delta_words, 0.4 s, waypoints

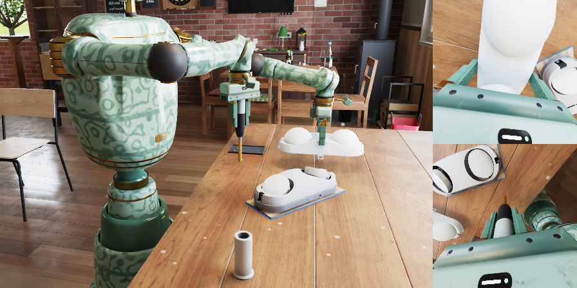R 65 297 1076, 0 100 0, -87 0 -49, 30. L 379 423 1302, 0 100 0, -21 0 -98, 107. Base. Camera 542, -1 32 95, 100 2 0

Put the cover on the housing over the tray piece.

R up 1 away 1 tipaway 0 close 30 L away 1 tipaway 0 close 10 B514453499
